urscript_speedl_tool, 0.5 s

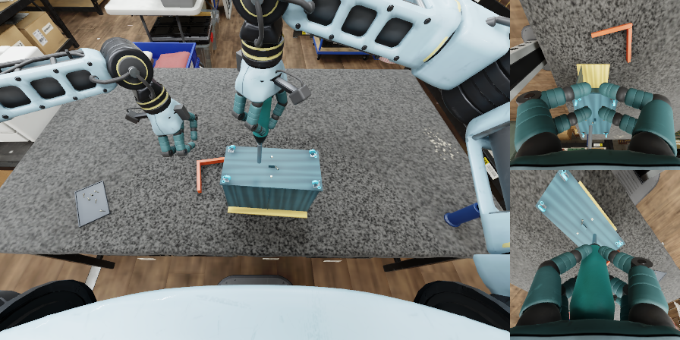R 10 302 303, 0 100 2, -71 1 -70, 7, tips 21 -11 128, 19 12 129, -19 7 128, -19 -10 128. L -169 414 329, 21 98 -2, 7 0 100, 8, tips 19 12 110, 19 -12 110, -19 -12 109, -19 12 109. Base. Head 0 58. Camera 1435, 0 85 53, 100 0 0

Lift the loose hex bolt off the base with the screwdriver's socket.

speedl(in_tool([0.041, -0.088, 0.021, -0.02, 0.01, 0.00]), a=5) # right
rq_move(255) # right
set_thumb([0.000, 0.000, 0.000]) # right
set_index([0.000, 0.000, 0.000]) # right
set_middle([0.000, 0.000, 0.000]) # right
set_ring([0.000, 0.000, 0.000]) # right
speedl(in_tool([-0.001, 0.000, 0.000, 0.00, 0.00, 0.00]), a=5) # left
rq_move(237) # left
set_thumb([0.000, 0.000, 0.000]) # left
set_index([0.000, 0.000, 0.000]) # left
set_middle([0.000, 0.000, 0.000]) # left
set_ring([0.000, 0.000, 0.000]) # left
set_base([0.000, 0.000, 0.000])
set_head([0.00, 0.00])
